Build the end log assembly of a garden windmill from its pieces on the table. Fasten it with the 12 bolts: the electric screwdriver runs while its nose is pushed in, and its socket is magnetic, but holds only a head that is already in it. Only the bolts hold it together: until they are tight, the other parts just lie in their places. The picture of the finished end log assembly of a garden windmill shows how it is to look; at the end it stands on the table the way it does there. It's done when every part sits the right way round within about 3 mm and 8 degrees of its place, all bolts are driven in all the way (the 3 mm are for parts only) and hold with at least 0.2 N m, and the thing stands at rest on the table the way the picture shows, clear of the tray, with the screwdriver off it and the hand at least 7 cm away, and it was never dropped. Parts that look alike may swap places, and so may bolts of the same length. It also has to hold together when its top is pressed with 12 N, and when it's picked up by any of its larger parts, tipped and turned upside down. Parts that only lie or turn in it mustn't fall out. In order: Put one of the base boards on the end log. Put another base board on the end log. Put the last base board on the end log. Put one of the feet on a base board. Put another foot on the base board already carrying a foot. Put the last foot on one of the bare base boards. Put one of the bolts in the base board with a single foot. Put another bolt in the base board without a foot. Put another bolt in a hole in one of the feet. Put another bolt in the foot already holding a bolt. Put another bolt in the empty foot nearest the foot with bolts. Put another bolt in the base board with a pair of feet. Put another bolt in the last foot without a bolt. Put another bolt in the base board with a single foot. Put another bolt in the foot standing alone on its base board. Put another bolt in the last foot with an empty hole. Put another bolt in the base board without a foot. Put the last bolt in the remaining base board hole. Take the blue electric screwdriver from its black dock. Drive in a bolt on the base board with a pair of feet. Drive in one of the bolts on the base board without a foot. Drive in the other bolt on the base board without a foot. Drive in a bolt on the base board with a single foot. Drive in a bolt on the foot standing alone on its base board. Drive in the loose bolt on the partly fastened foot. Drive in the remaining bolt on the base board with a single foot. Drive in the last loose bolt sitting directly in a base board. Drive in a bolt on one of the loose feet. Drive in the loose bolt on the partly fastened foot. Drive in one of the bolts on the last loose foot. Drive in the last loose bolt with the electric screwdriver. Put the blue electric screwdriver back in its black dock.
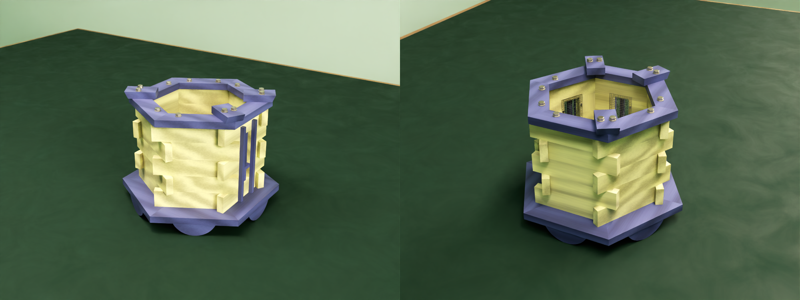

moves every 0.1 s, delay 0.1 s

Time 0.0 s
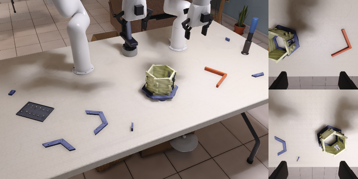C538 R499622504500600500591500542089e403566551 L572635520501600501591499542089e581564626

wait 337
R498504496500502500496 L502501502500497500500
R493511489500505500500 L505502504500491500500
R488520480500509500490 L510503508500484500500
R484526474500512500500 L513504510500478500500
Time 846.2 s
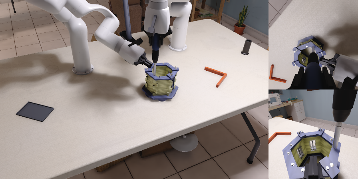C538 R518668508584535458452511413000e396574527 L522628489500600501405500531034e565574586

L501506500
L501506500
L501507500
hold
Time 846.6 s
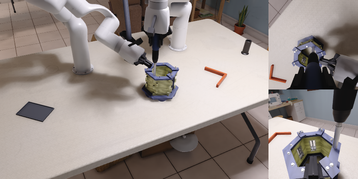C538 R518668508584535458452511413000e396574527 L522628489500600501405500531034e565574586

L500507500
hold
L500507501
hold
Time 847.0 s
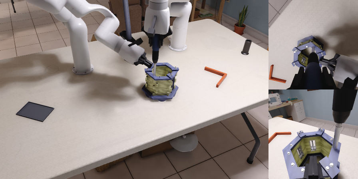C538 R518668508584535458452511413000e396574527 L522628489500600501405500531034e565574586

L500507500
hold
L500507500
hold
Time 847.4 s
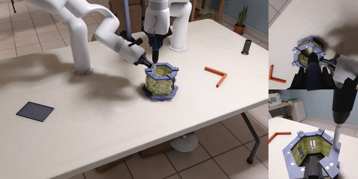C538 R518668508584535458452511413000e396574527 L522628489500600501405500531034e565574586

L501507500
hold
hold
L501507500
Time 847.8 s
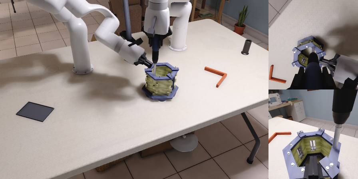C538 R518668508584535458452511413000e396574527 L522629489500600501405500531034e565574586

L500507501
hold
L500508500
hold
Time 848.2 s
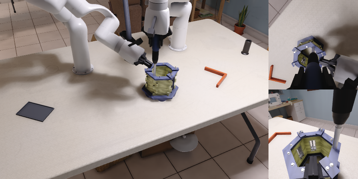C538 R518668508584535458452511413000e396574527 L522629489500600500405500531034e565574587

hold
hold
hold
hold
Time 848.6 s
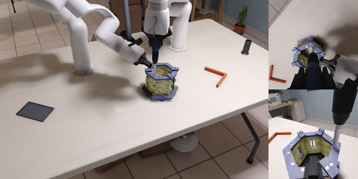C538 R518668508584535458452511413000e396574527 L522629489500600501405500531034e565574586

hold
hold
hold
L501507500
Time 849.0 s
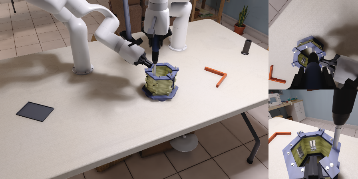C538 R518668508584535458452511413000e396574527 L522629489500600501405500531034e565574586

hold
hold
hold
hold
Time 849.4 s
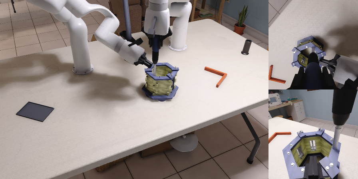C538 R518668508584535458452511413000e396574527 L522629489500600501405500531034e565574586

hold
hold
hold
hold
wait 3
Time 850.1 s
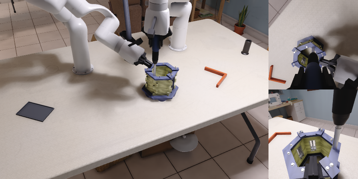C538 R518668508584535458452511413000e396574527 L522629489500600501405500531034e565574586

hold
hold
hold
hold
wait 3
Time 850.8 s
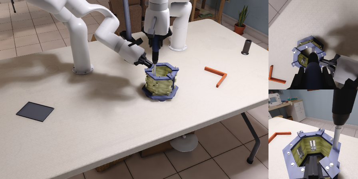C538 R518668508584535458452511413000e396574527 L522629489500600501405500531034e565574586

hold
hold
hold
hold
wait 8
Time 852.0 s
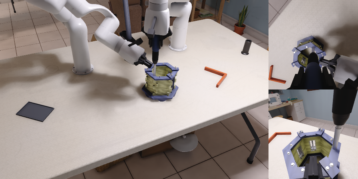C538 R518668508584535458452511413000e396574527 L522629489500600501405500531034e565574586

hold
hold
hold
hold
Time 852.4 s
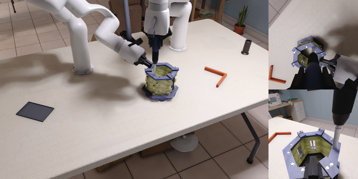C538 R518668508584535458452511413000e396574527 L522629489500600501405500531034e565574586

hold
hold
hold
hold
L501504501
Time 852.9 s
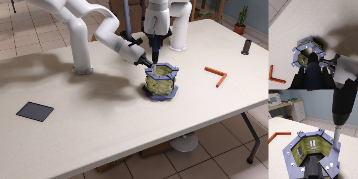C538 R518668508584535458452511413000e396574527 L522629489500600501405500531034e565574586

L501498501
L501492501
L501488500
L505485498
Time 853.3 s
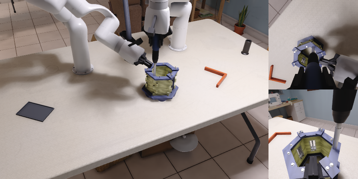C538 R518668508584535458452511413000e396574527 L522628489500600500405500531034e565574587

L510486494
L514494492
L515500492
L511501494
